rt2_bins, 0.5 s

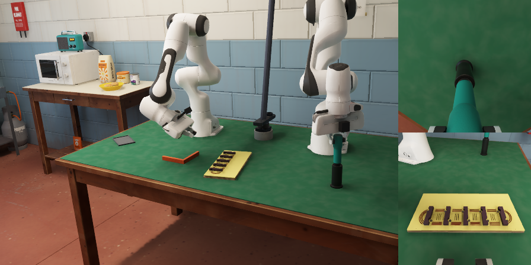R 452 -151 144, -20 85 -49, 97 23 0, 20. L 432 508 193, 1 3 -100, -73 68 1, 34. Camera 1935 900 729, -79 -54 -30, -54 84 -7

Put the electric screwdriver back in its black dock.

0 128 128 128 128 128 128 192 127 128 131 128 128 128 57
